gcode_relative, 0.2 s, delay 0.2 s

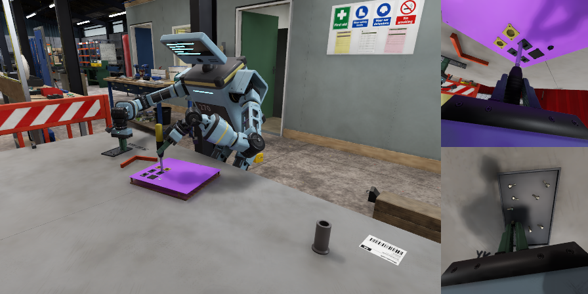R 561 -261 15, 0 0 -100, 47 -88 0, 7. L 602 210 137, 52 -49 -70, 68 73 0, 30. Base. Camera 1184 1174 523, -66 -68 -32, -71 70 0

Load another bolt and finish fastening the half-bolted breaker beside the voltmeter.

T1 G91 G1 X0.0 Y0.0 Z0.0 A0.0 B0.0 C0.0 S0.0
T2 G91 G1 X0.0 Y0.0 Z0.0 A0.0 B0.0 C0.0 S0.3
